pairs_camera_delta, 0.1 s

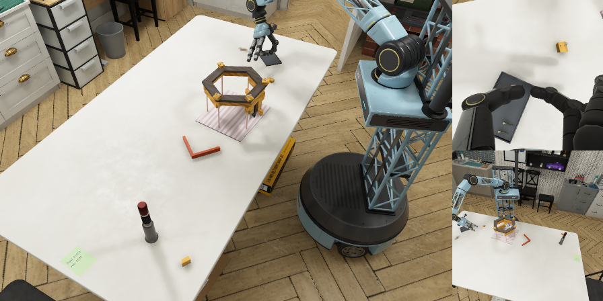R 241 -536 1987, 29 90 32, -78 42 -47, 9, tips 0 -17 158, 30 125 157, 0 15 160, -30 124 157. Base. Camera 1154, 0 -68 -73

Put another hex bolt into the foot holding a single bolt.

position x=+1 y=-19 z=+16 rotation rx=+6.5 ry=-13.9 rz=-6.2 grip=+1 thumb thumb_x=+0 thumb_y=+0 thumb_z=+0 index index_x=+0 index_y=+1 index_z=+0 middle middle_x=+0 middle_y=+0 middle_z=+0 | base forward=+0 left=+0 turn_left=+0.0
